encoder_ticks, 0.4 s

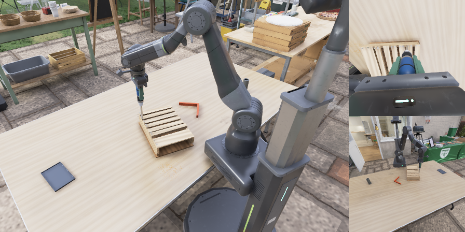R joints -43 39 77 1 64 -46, 492 321 995, 0 1 -100, 100 -2 0, 32. Torso joints 473. Base. Camera -498 633 1645, 71 -36 -61, -46 -89 0
1555,2487,2924,2055,2778,1524,32,473,0,0,2048

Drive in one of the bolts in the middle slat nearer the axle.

1538,2471,2954,2055,2764,1541,0,473,0,0,2048
